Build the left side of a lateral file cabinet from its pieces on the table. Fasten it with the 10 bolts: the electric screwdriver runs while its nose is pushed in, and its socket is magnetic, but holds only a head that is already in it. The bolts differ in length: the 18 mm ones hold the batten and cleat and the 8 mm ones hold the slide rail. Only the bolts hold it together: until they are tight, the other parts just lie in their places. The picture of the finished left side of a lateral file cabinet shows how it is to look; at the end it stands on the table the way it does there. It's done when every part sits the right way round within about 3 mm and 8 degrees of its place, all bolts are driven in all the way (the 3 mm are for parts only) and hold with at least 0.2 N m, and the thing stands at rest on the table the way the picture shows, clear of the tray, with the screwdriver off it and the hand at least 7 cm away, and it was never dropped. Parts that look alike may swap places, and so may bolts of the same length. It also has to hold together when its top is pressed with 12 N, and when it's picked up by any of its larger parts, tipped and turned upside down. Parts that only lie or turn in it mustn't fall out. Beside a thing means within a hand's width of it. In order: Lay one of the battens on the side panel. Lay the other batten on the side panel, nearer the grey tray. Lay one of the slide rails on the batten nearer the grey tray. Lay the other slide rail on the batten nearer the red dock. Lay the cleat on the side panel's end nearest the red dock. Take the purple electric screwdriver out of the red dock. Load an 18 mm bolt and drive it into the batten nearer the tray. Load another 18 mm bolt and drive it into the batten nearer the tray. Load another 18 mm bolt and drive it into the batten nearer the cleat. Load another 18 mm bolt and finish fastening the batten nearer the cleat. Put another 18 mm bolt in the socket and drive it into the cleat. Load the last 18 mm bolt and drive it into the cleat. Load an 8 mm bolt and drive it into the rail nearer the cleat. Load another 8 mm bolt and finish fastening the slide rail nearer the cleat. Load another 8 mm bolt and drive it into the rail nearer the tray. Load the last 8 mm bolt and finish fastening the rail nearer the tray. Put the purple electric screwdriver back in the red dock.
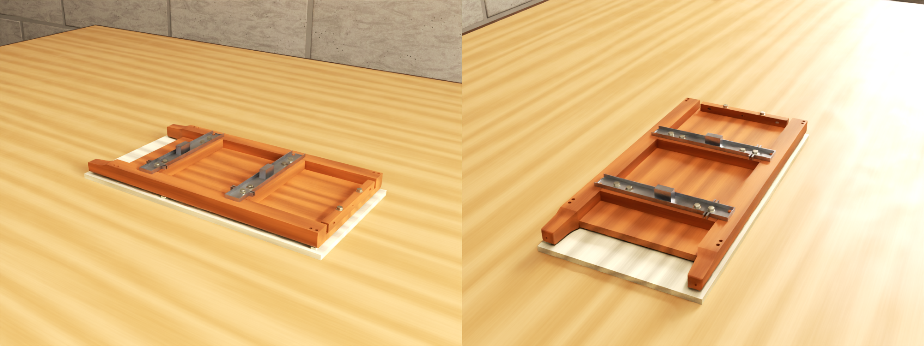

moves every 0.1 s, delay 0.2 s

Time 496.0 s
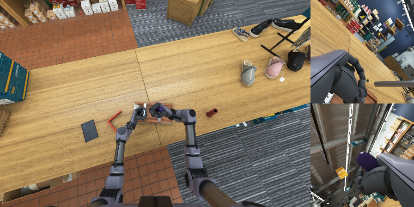C569 R490644286417481447461452579000t535564603i521539566m505538566r489534562l474531559e547653213 L486693308593513535536487408000t515459608i521449609m505457568r488459560l473461555e452653193 E500569

Ri500506493m501509491r500508491l499509488
Ri500506493m501509492r500508492l499509488
Ri500506493m501509492r500508492l499509488
Ri500506493m501509492r500508492l499509488
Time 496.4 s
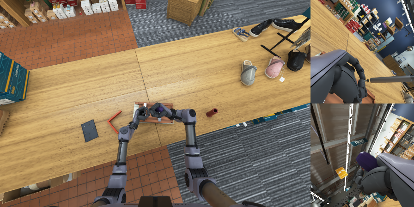C569 R495642289417481447461452578000t535564603i521539566m505538566r489533562l474531559e551650217 L493691311593513535536486408000t515459608i521449609m505457568r488459560l473461555e459650197 E500569

Ri500506493m501509492r500508491
Ri500506493m501509492r500508491
Ri500506493m501509491r500508491
Ri500506493m501509491r500508492
Ri500506493m501509491r500508492
Ri500506493m501509492r500508492
Ri500506493m501509492r500508491
Ri500506493m501509492r500508491
Ri500506493m501509492r500508491
Ri500506493m501509491r500508491
Ri500506493m501509491r500508492
Ri500506493m501509491r500508492
Ri500506493m501509492r500508492l499509487
Ri500506493m501509492r500508491l499509487
Ri500506493m501509492r500508491
Ri500506493m501509492r500508491l499509488
Ri500506493m501509492r500508492l499509488
Ri500506493m501509492r500508492l499509488
Ri500506493m501509491r500508492l499509488
Ri500506493m501509491r500508491l499509488
Ri500506493m501509491r500508491l499509488
Ri500506493m501509492r500508491l499509488 L501501502499500499500
Ri500506493m501509492r500508492l499509488 L503502503498500499500
Ri500506493m501509492r500508492l499509488 L503500502
Ri500506493m501509492r500508492l499509488 L502498501
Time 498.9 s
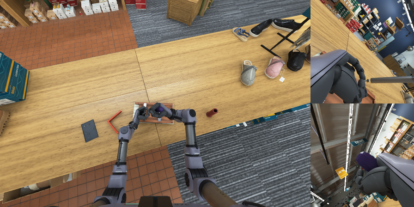C569 R488643288417481448462452579000t535564603i521539566m505538566r489533562l474531559e544652216 L487693311593512534536485408000t515459608i521449609m505457568r488459560l473461555e452651196 E500569

Ri500506493m501509492r500508492l499509488 L501498499
Ri500506493m501509492r500508491l499509488 L500498499
Ri500506493m501509491r500508491l499509488 L500498499
Ri500506493m501509491r500508491l499509488 L500498500
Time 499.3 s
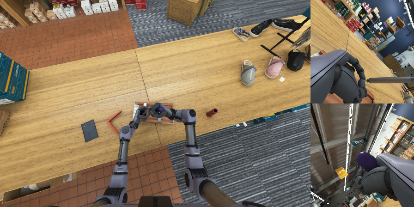C569 R495642289417481447461452578000t535564603i521539566m505538566r489534562l474531559e551650217 L494691311593513534536484408000t515459608i521449609m505457568r488459560l473461555e460650197 E500569

Ri500506493m501509491r500508492l499509488 L501498500
Ri500506493m501509492r500508492l499509488 L501498500
Ri500506493m501509492r500508492l499509488 L500499501498504501500
Ri500506493m501509492r500508491l499509488 L499501502497509502500
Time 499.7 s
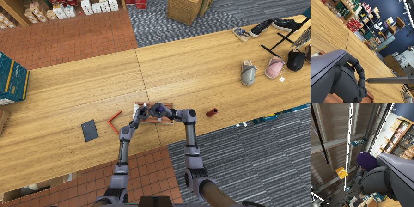C569 R495642289417481447461452578000t535564603i521539566m505538566r489533562l474531559e551650217 L495690311593513534536484408000t515459608i521449609m505457568r488459560l473461555e461650197 E500569

Ri500506493m501509492r500508491l499509488 L499499502497511503500
Ri500506493m501509492r500508491l499509488 L499498501496511504500
Ri500506493m501509491r500508492l499509488 L500499501496512504500
Ri500506493m501509491r500508492l499509488 L500500502497512503500
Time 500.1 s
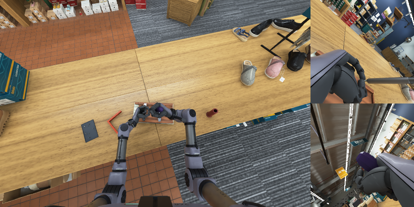C569 R490644286417481447461452579000t535564603i521539566m505538566r489533562l474531559e547653213 L490692308596517521525481405000t515459608i521449609m505457568r488459560l473461555e454653197 E500569

Ri500506493m501509491r500508492l499509488 L500499501497512503500
Ri500506493m501509492r500508491l499509488 L500498500496512503500
Ri500506493m501509492r500508491l499509488 L500498501496512504500
Ri500506493m501509492r500508491l499509488 L499500503497511504500
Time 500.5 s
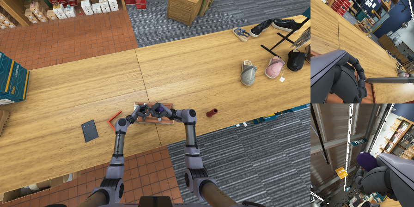C569 R490644286417481447461452579000t535564603i521539566m505538566r489534562l474531559e547653213 L490692308597522503508477403000t515459608i521449609m505457568r488459560l473461555e450654203 E500569

Ri500506493m501509492r500508492l499509488 L500499502496511503500
Ri500506493m501509492r500508492l499509488 L501498500496512503500
Ri500506493m501509491r500508492l499509488 L501499501497512504500
Ri500506493m501509491r500508491l499509488 L500501502497512504500
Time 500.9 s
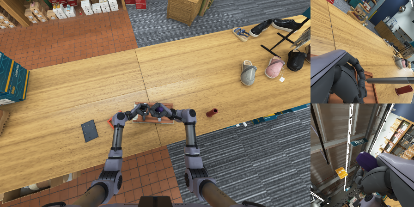C569 R495641289417481447461452578000t535564603i521539566m505538566r489533562l474531559e551650217 L494690311595527486494471404000t515459608i521449609m505457568r488459560l473461555e452651214 E500569

Ri500506493m501509491r500508491l499509488 L500500502496511503500
Ri500506493m501509492r500508491l499509488 L501498501496511503500
Ri500506493m501509492r500508492l499509488 L501499501497512504500
Ri500506493m501509492r500508492l499509488 L501500501497512503500
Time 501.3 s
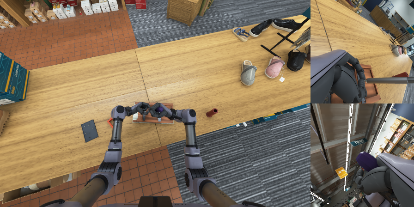C569 R495642289417481447461452578000t535564603i521539566m505538566r489533562l474531559e551650217 L494690310590530468479466409000t515459608i521449609m505457568r488459560l473461555e451650223 E500569

Ri500506493m501509492r500508492l499509488 L501499501496511503500t502497498
Ri500506493m501509491r500508491l499509488 L501498501496512504500
Ri500506493m501509491r500508491l499509488 L501499501497512504500
Ri500506493m501509491r500508491l499509488 L500501502497512504500
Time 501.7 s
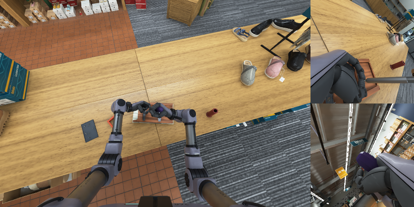C569 R495642289417481447461452579000t535564603i521539566m505538566r489534562l474531559e551650217 L494690310581532451465459416000t515459608i521449609m505457568r488459560l473461555e451647232 E500569

Rm501509492r500508492l499509488 L500500502496512503500
R500499500501499500500m501509492r500508492l499509488 L501498502497512503500
Rm501509492r500508492l499509488 L501499502497511504500
Ri500506493m501509492r500508492l499509488 L501501501496511504500
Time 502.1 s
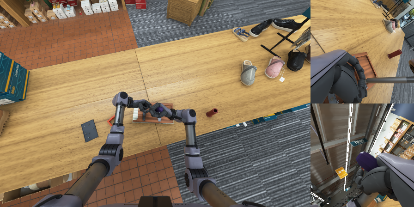C569 R488643288417481448461452579000t535564603i521539566m505538566r489533562l474531559e544652216 L487691309569532435452453426000t515459608i521449609m505457568r488459560l473461555e446644242 E500569

R500500500m501509492r500508491l499509488 L501500500496512504500
Rm501509491r500508491l499509488 L501498501497511504500
Rm501509491r500508491l499509488 L501499501498507502500
Rm501509491r500508492l499509488 L500502501
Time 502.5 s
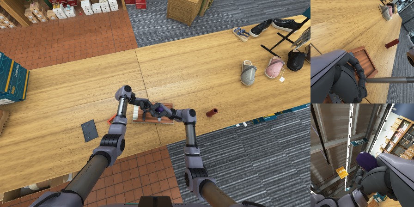C569 R488643288417481447461451578000t535564603i521539566m505538566r489533562l474531559e544652216 L487691309555532423443446437000t515459608i521449609m505457568r488459560l473461555e448638253 E500569

Rm501509492r500508492l499509488 L499503501
Rm501509492r500508492l499509488 L498502501
Rm501509492r500508492l499509488 L499501501
Rm501509492r500508491l499509488
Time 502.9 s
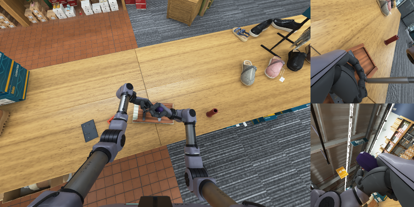C569 R488643288417481447461452578000t535564603i521539566m505538566r489534562l474531559e544652216 L487691309551531420441445441000t515459608i521449609m505457568r488459560l473461555e449635258 E500569

Rm501509491r500508491l499509488
Rm501509491r500508491l499509488
Rm501509491r500508492l499509488
Rm501509492r500508492l499509488
Rm501509492r500508492l499509488
Rm501509492r500508492l499509488
Rm501509492r500508491l499509488
Rm501509492r500508491l499509488
Rm501509491r500508491l499509488 L500500500501497499500
Rm501509491r500508492l499509488 L499500500504491498500
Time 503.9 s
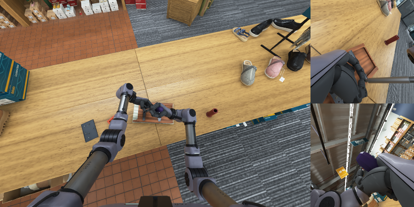C569 R495642289418481446461451578000t535564603i521539566m505538566r489533562l474531559e551650217 L494690310552532421442445440000t515459608i521449609m505457568r488459560l473461555e456633258 E500569

Rm501509491r500508492l499509488 L497501499505486496500
Rm501509492r500508492l499509488 L497501498505484495500
Rm501509492r500508492l499509488 L498500498505484495500
Rm501509492r500508491l499509488 L499500498505484495500
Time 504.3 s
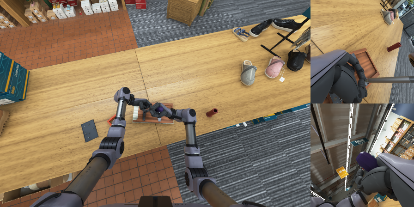C569 R495642289418481446461451578000t535564603i521539566m505538566r489533562l474531559e551650217 L493691310564533431449451429000t516459608i521449609m505457568r488459560l473461555e454639250 E500569

Rm501509492r500508491l499509488 L499500498505484495500
Rm501509491r500508491l499509488 L498500499505484495500
Rm501509491r500508492l499509488 L498500499505483495500
Rm501509491r500508492l499509488 L499501498505484495500
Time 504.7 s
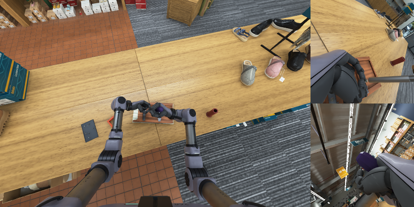C569 R488643288417481447461451578000t535564603i521539566m505538566r489533562l474531559e544652216 L487692310580533451465460415000t516459608i521449609m505457568r488459560l473461555e444647235 E500569

Rm501509492r500508492l499509488 L500501498506484495500
Rm501509492r500508491l499509488 L500501498506484494500
Rm501509492r500508491l499509488 L500501498505484495500
Rm501509492r500508491l499509488 L500501498505483495500
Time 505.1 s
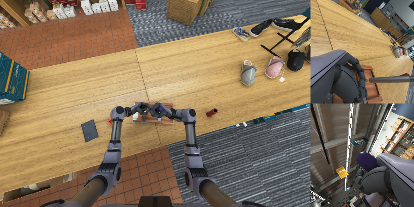C569 R495642289418481446461451578000t535564603i521539566m505538566r489534562l474531559e551650217 L493690311592530475484470406000t516459608i521449609m505457568r488459560l473461555e450650222 E500569

Rm501509492r500508492l499509488 L500501498506483495500
Rm501509491r500508492l499509488 L500501497506484495500
Rm501509491r500508492l499509488 L500500498505484495500
Rm501509491r500508491l499509488 L500501498505484495500
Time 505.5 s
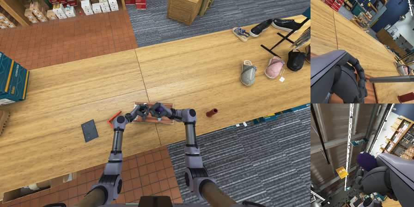C569 R495642289418481446461451578000t535564603i521539566m505538566r489533562l474531559e551650217 L493691311597524501506478403000t516459608i521449609m505457568r488459560l473461555e452651210 E500569

Rm501509492r500508491l499509488 L500501498506484495500
Rm501509492r500508492l499509488 L501501498506484495500
Rm501509492r500508492l499509488 L501501499504487496500
Rm501509492r500508492l499509488 L500501499502493498500
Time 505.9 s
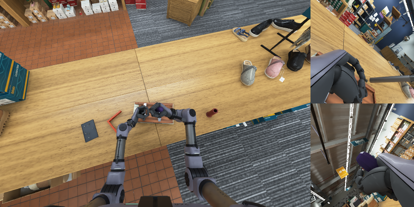C569 R495642289418481446461451578000t535564603i521539566m505538566r489533562l474531559e551650217 L493691311595516525528485405000t516459608i521449609m505457568r488459560l473461555e456651200 E500569

Rm501509491r500508491l499509488
Rm501509491r500508491l499509488 L500500501
Rm501509491r500508491l499509488
Rm501509492r500508492l499509488
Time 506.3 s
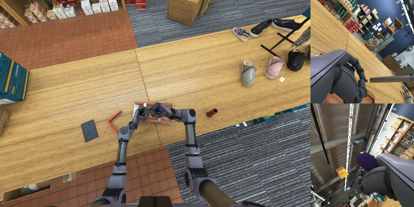C569 R495642289418481446461451578000t535564603i521539566m505538566r489533562l474531559e551650217 L493691311593513535536487408000t516459607i521449609m505457568r488459560l473461555e459650196 E500569

Rm501509492r500508492l499509488
Rm501509492r500508492l499509488
Rm501509491r500508492l499509488
Rm501509491r500508491l499509488
Rm501509491r500508491l499509488
Rm501509492r500508491l499509488
Ri500507493m501509492r500508492l499509488
Ri500507493m501509492r500508492l499509488
Ri500507493m501509492r500508492l499509488
Ri500506493m501509491r500508491l499509488
Ri500506493m501509491r500508491l499509488
Ri500506493m501509491r500508491l499509488
Ri500506493m501509492r500508492l499509488
Ri500506493m501509492r500508492l499509488
Ri500506493m501509492r500508492l499509488
Ri500506493m501509491r500508491l499509488
Ri500506493m501509491r500508491l499509488
Ri500506493m501509491r500508491l499509488
Ri500506493m501509491r500508492l499509488
Ri500506493m501509492r500508492l499509488
Ri500506493m501509492r500508492l499509488 L501500501498500499500
Ri500506493m501509492r500508491l499509488 L503500502496499498500
